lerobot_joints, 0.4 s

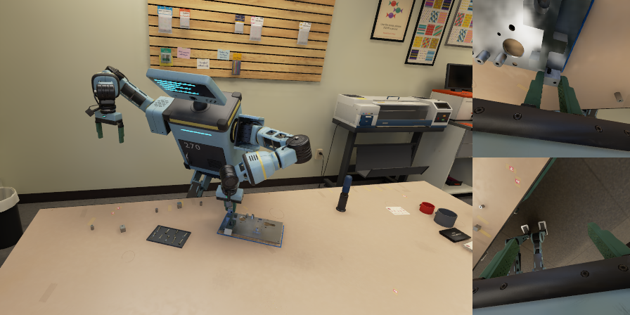R joints 10 128 36 116 126 -83 43, 415 -311 291, 0 0 -100, 0 -100 0, 110. L joints 135 59 -123 123 -76 78 -116, 351 276 45, -35 -3 -94, 11 -99 -1, 24. Torso joints 351. Base. Camera 1358 619 731, -88 -29 -38, -34 94 7
{"right_j1.pos": 10.4, "right_j2.pos": 128.2, "right_j3.pos": 36.2, "right_j4.pos": 116.3, "right_j5.pos": 126.1, "right_j6.pos": -82.9, "right_j7.pos": 42.9, "right_grip.pos": 100, "left_j1.pos": 135.0, "left_j2.pos": 58.5, "left_j3.pos": -122.5, "left_j4.pos": 122.7, "left_j5.pos": -75.5, "left_j6.pos": 77.6, "left_j7.pos": -115.8, "left_grip.pos": 21, "t1.pos": 350.9, "forward.pos": 0.0, "left.pos": 0.0, "turn_left.pos": 0.0}

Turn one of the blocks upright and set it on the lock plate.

{"right_j1.pos": 10.4, "right_j2.pos": 128.2, "right_j3.pos": 36.2, "right_j4.pos": 116.3, "right_j5.pos": 126.1, "right_j6.pos": -82.9, "right_j7.pos": 42.9, "right_grip.pos": 100, "left_j1.pos": 134.7, "left_j2.pos": 58.3, "left_j3.pos": -122.5, "left_j4.pos": 122.4, "left_j5.pos": -75.6, "left_j6.pos": 77.4, "left_j7.pos": -115.9, "left_grip.pos": 14, "t1.pos": 350.9, "forward.pos": -0.2, "left.pos": 0.2, "turn_left.pos": 0.0}
